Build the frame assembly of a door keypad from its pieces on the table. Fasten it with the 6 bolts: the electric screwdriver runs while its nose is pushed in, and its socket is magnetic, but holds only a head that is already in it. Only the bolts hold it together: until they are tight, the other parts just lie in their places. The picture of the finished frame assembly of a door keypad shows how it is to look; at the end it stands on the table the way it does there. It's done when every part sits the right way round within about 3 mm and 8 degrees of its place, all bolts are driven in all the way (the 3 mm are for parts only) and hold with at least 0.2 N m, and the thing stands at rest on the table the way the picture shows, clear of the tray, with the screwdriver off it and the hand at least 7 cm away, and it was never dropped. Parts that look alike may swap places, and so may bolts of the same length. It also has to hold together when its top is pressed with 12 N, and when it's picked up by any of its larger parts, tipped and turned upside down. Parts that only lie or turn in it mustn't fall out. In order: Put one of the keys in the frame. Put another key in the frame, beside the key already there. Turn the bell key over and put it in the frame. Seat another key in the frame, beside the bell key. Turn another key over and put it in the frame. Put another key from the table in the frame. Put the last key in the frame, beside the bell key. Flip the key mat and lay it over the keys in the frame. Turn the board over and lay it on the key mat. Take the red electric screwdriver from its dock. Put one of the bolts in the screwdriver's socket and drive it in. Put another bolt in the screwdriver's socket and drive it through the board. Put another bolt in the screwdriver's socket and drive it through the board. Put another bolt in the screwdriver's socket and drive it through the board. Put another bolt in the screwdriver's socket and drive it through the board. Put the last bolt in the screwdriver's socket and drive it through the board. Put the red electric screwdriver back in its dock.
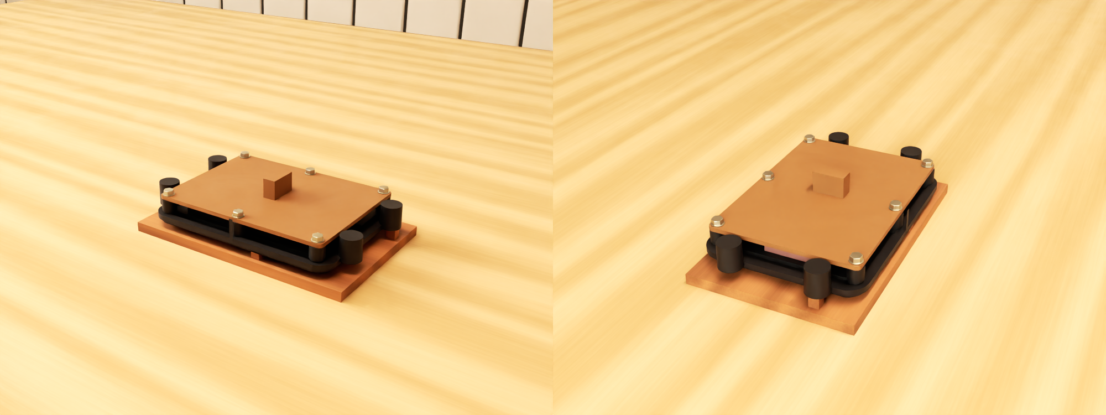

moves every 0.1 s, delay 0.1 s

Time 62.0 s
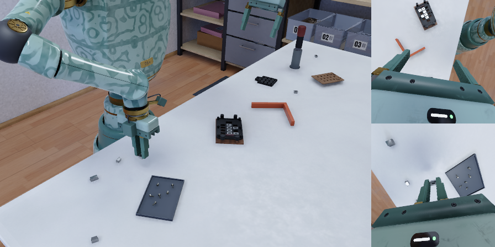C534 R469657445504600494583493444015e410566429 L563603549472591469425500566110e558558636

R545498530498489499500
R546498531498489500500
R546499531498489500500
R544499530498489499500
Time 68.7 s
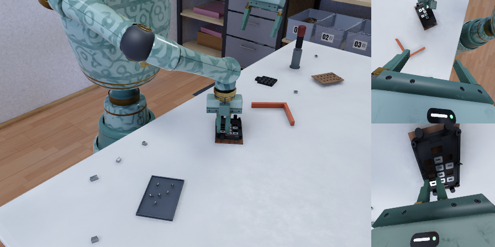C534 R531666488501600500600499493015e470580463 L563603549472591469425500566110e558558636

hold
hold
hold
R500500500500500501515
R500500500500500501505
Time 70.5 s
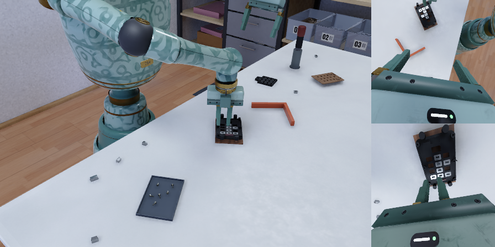C534 R531658488500600501600500493020e470575461 L563603549472591469425500566110e558558636

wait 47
B500493500
B500479500
B500466500
B500460500
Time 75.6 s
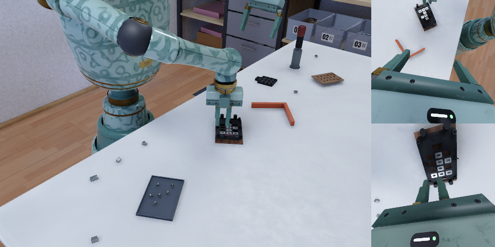C534 R529658486500600500600500493020e467575458 L561604547472590468425500566110e555558633

B500462500
B500474500
hold
hold
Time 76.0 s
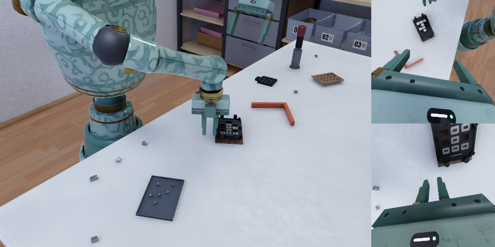C534 R518658473501600501600500493020e458575447 L550603535472591469425500566110e545558622

hold
hold
hold
hold
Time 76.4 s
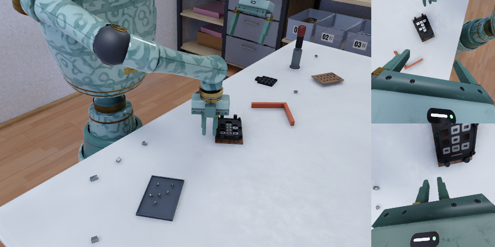C534 R519658473500600501600500493020e457575447 L550603535472591469425500566110e545558621

hold
hold
hold
hold
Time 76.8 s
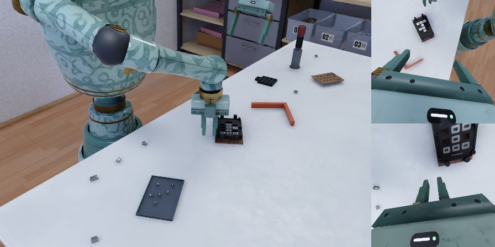C534 R519658473500600501600500493020e457575447 L550603535472591469425500566110e545558621

hold
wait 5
R498499498
R495498494500501500500
R490497487500503500529
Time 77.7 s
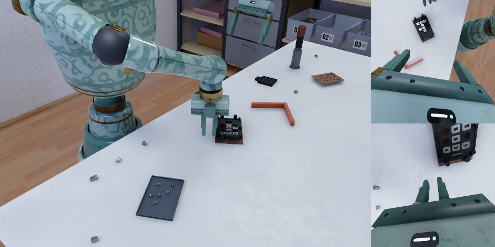C534 R519658473500600501600500493020e457575446 L550603535472591469425500566110e545558621

R484496478500506500500
R478497470500508500500
R473498463500511500500
R469499459500513500500
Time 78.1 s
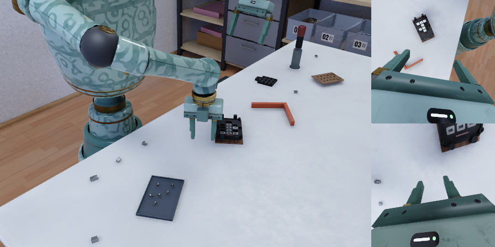C534 R512656464501600500599499485049e451573438 L550603535472591468425500566110e545558621

R467499458500514501500
R467499459500514501500
R467498459500514501500
R468498459500513500500
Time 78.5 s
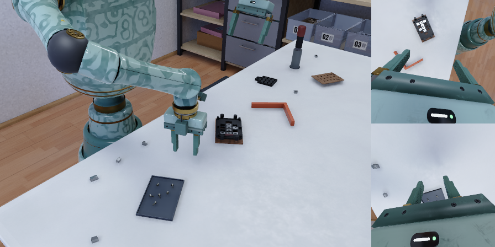C534 R499656447501600500594500466049e436571426 L550603535472591468425500566110e545558621

R469499458500513500500
R471500458500514501500
R472500459500514501500
R471500459500514500500
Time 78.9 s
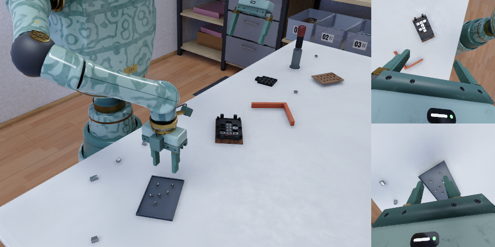C534 R487656431501600500586500450049e421569419 L550603535472591468425500566110e545558621

R470500459500514500500
R469500459499514500500
R468501460499514500500
R467502461500513500500
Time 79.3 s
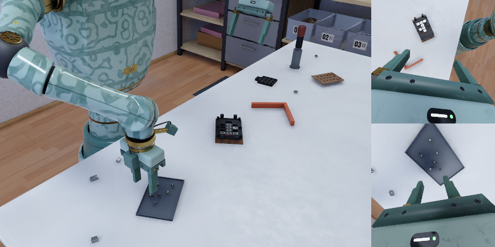C534 R473656411501600500572500431049e408569416 L550603535472591469425500566110e545558621

R468504461500512501500
R471507463500510501500
R477509469500508500500
R482510476499505500500
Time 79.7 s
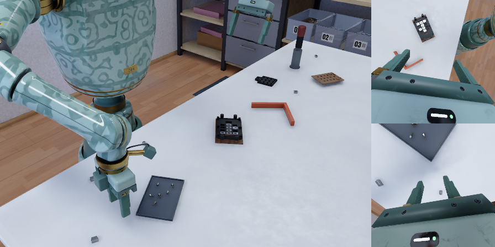C534 R461657396500600500560500420049e399569415 L550603535472591469425500566110e545558621

R488509484499502500500
R493507492
R498503497
hold
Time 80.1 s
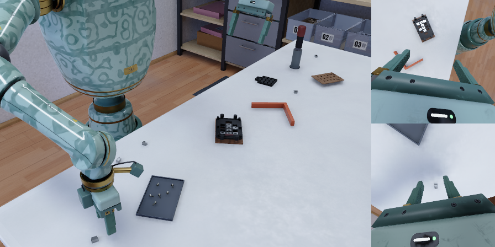C534 R454662387500600500555500417049e398572416 L550603535472591469425500566110e545558621

hold
hold
hold
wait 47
R499500500500501500470
